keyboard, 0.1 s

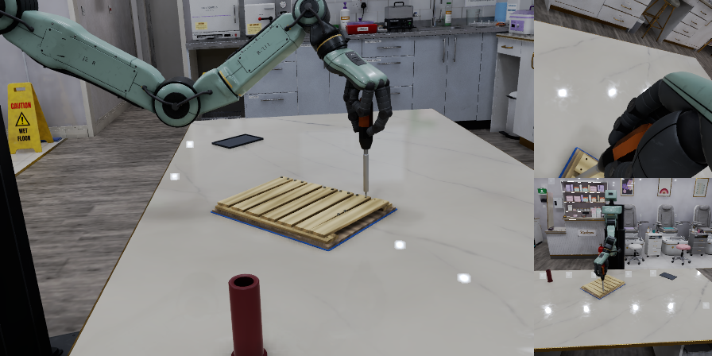R 197 261 1102, 1 100 2, 72 1 -69, 19, tips 19 37 148, 31 73 149, 8 77 149, -13 51 67. Base. Camera 445, -2 32 95, 100 5 0

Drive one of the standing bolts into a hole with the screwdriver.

> d1 w1 x15
